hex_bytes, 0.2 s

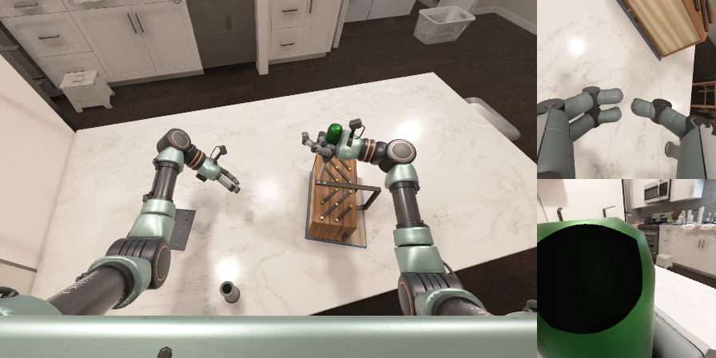R 96 459 447, -94 2 33, 33 3 94, 0, tips 0 5 137, 12 -31 60, -12 -32 62. L -101 651 402, 67 72 -15, 39 -52 -76, 8, tips 0 13 129, 12 -12 130, -12 -13 130. Base. Head 0 56. Camera 785, 0 83 56, 100 0 0

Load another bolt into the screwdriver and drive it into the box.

7F38047FF800800800FFF8008008008007F380D80080080060572373F9686C17F2FB28007C77E38008217EF80082A7EC800800800800800
